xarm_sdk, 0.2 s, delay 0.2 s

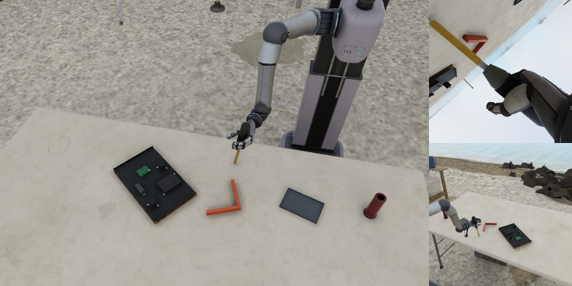R 571 -421 161, 55 -83 -7, 83 56 -4, 33, tips 12 16 104, 17 61 105, 3 62 105, -11 62 102. Base. Camera 1402 -296 1125, -64 -15 -76, -21 98 -1
arm.set_servo_cartesian([571.3, -421.0, 160.8, -148.4, 85.2, 155.4])
arm.set_gripper_position(351)
arm.move_thumb(12.1, 15.5, 104.3)
arm.move_index(17.4, 60.7, 104.8)
arm.move_middle(2.6, 62.1, 104.9)
arm.move_ring(-10.7, 61.9, 102.2)
base.move(0.0, 0.0, 0.0)

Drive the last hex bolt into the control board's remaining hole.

arm.set_servo_cartesian([573.8, -423.3, 160.1, -160.1, 84.2, 143.6])
arm.set_gripper_position(322)
arm.move_thumb(13.1, 15.5, 104.3)
arm.move_index(17.3, 56.8, 104.9)
arm.move_middle(2.9, 57.3, 105.1)
arm.move_ring(-10.7, 56.9, 102.2)
base.move(0.2, -0.1, 0.0)
